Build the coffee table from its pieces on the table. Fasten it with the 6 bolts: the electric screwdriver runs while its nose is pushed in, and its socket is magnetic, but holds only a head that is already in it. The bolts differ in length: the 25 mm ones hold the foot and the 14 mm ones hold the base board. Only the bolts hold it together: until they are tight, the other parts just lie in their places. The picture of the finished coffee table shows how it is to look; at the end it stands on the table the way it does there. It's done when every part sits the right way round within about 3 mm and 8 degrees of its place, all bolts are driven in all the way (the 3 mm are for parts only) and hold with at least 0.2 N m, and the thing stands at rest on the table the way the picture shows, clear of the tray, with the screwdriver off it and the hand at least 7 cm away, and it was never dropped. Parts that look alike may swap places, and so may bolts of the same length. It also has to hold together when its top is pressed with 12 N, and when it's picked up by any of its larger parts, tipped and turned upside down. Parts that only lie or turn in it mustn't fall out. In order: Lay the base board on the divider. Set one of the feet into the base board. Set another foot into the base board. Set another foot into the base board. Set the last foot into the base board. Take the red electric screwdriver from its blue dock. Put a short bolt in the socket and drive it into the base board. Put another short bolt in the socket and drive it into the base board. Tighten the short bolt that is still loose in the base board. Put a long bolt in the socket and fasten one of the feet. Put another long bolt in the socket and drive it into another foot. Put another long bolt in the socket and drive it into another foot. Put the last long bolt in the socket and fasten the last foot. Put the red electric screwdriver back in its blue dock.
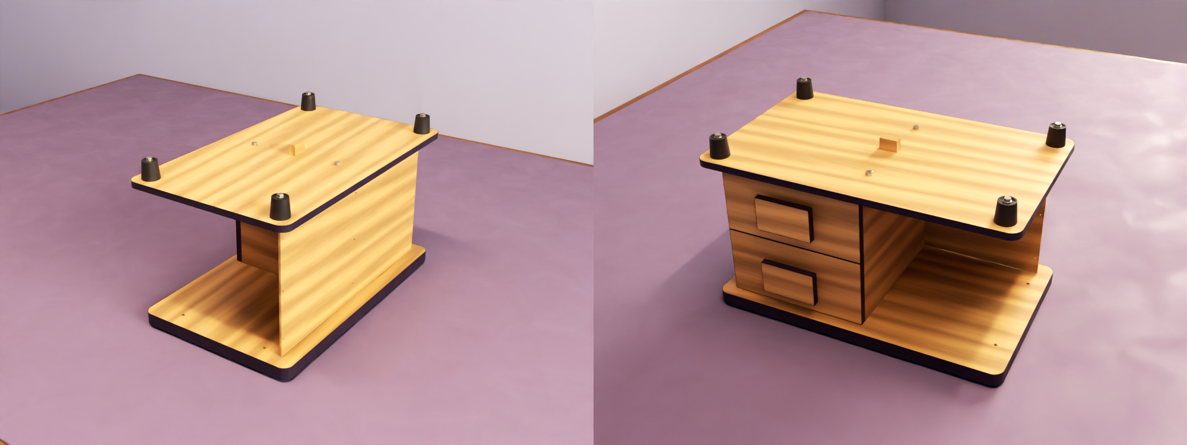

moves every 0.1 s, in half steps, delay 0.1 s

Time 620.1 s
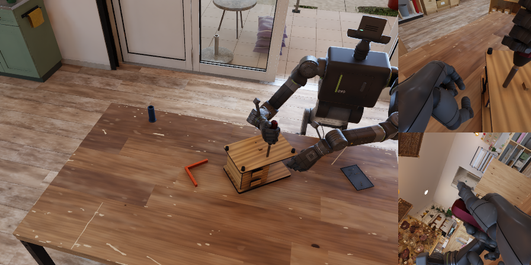C543 R592740505579470447442490419000t567596577i521534581m505528568r489527563l473538572e598797610 L602775495459582540571501571006t517468606i518438608m506456574r490459565l479461559e716739514

R502502502
R502504500
R502496502m500501493
hold
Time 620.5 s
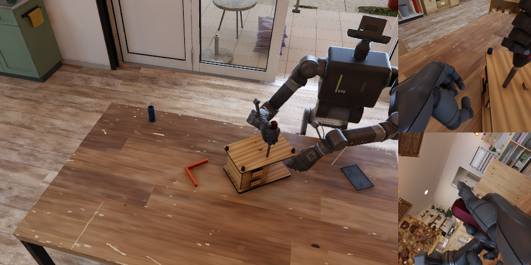C543 R592740505579470447442490419000t567596577i521534581m505528568r489527563l473538572e598796610 L603775495459582540571501571006t517468606i518438608m506456574r490459565l479461559e715739514

hold
hold
R504496501
hold
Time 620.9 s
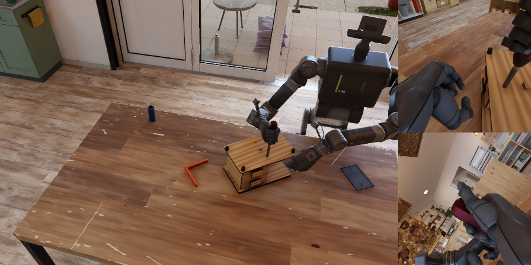C543 R592740505579470446442490419000t567596577i521534581m505528568r489527563l473538572e598796610 L602775495459582540571501571006t517468606i518438608m506456574r490459565l479461559e716739514

hold
hold
hold
hold
